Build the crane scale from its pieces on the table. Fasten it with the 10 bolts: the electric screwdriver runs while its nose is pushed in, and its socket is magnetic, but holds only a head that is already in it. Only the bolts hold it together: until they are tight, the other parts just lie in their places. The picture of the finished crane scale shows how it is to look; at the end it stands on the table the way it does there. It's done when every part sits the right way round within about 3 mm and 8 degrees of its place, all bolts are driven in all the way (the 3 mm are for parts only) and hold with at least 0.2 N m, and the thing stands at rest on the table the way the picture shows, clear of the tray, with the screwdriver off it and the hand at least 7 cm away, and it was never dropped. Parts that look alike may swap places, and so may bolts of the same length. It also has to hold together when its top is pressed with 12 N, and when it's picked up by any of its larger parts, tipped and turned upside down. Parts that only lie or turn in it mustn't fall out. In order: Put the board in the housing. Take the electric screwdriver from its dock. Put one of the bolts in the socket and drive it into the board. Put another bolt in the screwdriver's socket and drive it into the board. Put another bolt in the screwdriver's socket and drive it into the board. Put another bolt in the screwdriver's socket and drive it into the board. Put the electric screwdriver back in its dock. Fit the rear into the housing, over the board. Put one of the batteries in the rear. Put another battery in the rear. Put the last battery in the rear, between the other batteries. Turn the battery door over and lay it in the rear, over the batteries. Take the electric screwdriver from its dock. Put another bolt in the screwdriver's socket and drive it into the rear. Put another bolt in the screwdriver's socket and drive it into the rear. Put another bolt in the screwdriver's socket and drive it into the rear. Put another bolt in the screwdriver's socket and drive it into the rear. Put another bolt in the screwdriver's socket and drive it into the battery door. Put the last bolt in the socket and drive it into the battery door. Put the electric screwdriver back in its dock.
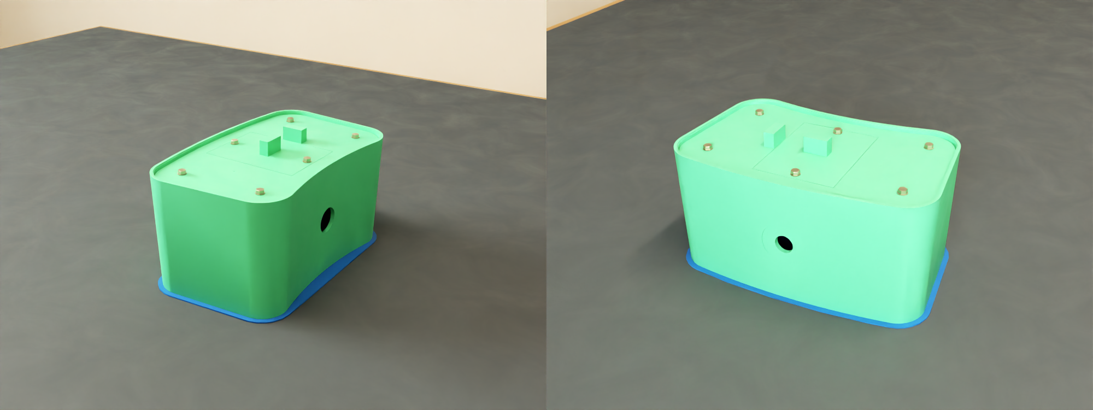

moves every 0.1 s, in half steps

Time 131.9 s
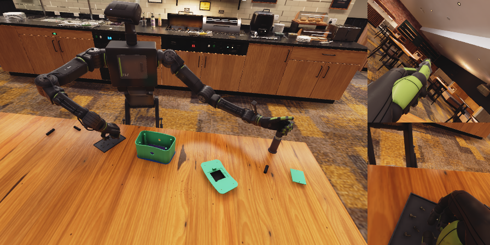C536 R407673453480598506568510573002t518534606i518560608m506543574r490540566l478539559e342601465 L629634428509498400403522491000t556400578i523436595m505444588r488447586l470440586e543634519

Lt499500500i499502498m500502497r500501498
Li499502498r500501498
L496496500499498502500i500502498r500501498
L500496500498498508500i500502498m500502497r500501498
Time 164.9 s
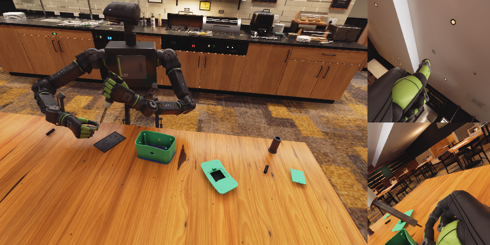C536 R413627421593529524529486405000t517541606i519551608m507543570r490541562l479540556e316620492 L422579442419465547524552582000t554400578i522457577m505463574r489466573l472456577e512637492

hold
hold
hold
Li500500496
Lm500499495
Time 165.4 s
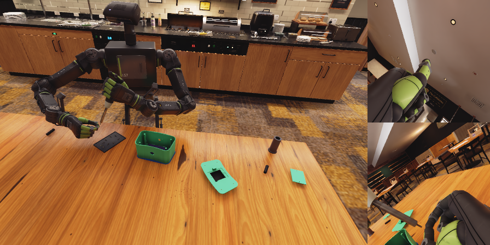C536 R413627421593529524529486405000t517541606i519551608m507543570r490541562l479540556e316620492 L422579442419465547524552582000t554400578i522458577m505463574r489466572l472456577e512637492

hold
hold
hold
hold
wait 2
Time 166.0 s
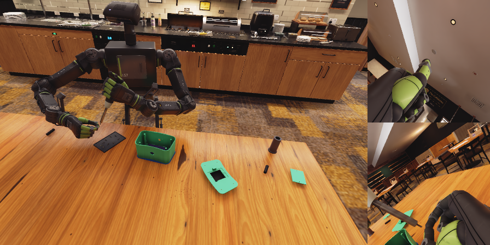C536 R413627421593529524529486405000t517541606i519551608m507543570r490541562l479540556e316620492 L422579442419465547524552582000t554400578i522458577m505464574r489466572l472456577e512637492

hold
hold
hold
R504500505501500503500 L508496502
R516510512502496513500 L525490501502496497500
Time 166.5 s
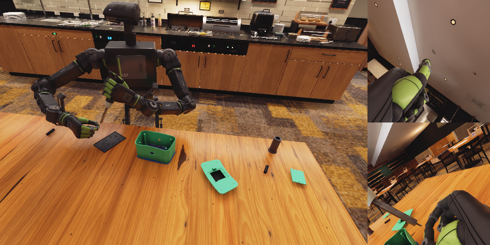C536 R413628421592529524529486405000t517541606i519551608m507543570r490541562l479540556e316619492 L422579442419465547524552582000t554400578i522458577m505464574r489466572l472456577e512637492

R527520521503492523500 L546490497505494491500
R534524525504490528500 L569508490511490486500
R536526526505490531500 L583528482514486480500e590460537
R536524526507490532500 L589536476516486477500e592446541
